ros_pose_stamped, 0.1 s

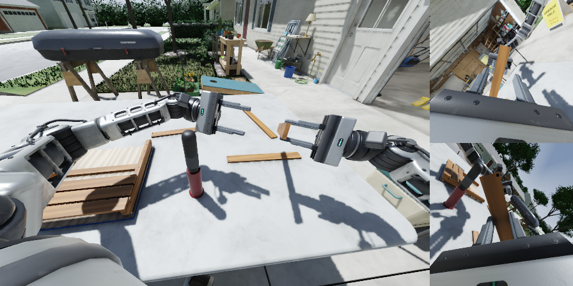R 475 -10 209, 0 100 0, 50 0 87, 32. L 446 101 227, 0 -100 0, -50 0 -86, 52. Base. Head 24 40. Camera 118 35 426, 70 31 -64, 41 -91 0
right_pose: {position: {x: 0.4745, y: -0.0097, z: 0.2094}, orientation: {x: -0.184, y: -0.683, z: -0.683, w: 0.182}}
right_gripper: {position: 0.0322}
left_pose: {position: {x: 0.4456, y: 0.1011, z: 0.2269}, orientation: {x: 0.185, y: -0.682, z: 0.683, w: 0.183}}
left_gripper: {position: 0.0522}
base: {forward: 0.0000, left: 0.0000, turn_left: 0.000}
head: {pan: 0.419, tilt: 0.699}

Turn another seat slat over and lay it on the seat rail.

right_pose: {position: {x: 0.4747, y: -0.0097, z: 0.2095}, orientation: {x: -0.183, y: -0.683, z: -0.684, w: 0.182}}
right_gripper: {position: 0.0223}
left_pose: {position: {x: 0.4459, y: 0.0881, z: 0.2269}, orientation: {x: 0.185, y: -0.682, z: 0.683, w: 0.183}}
base: {forward: -0.0001, left: 0.0000, turn_left: 0.000}
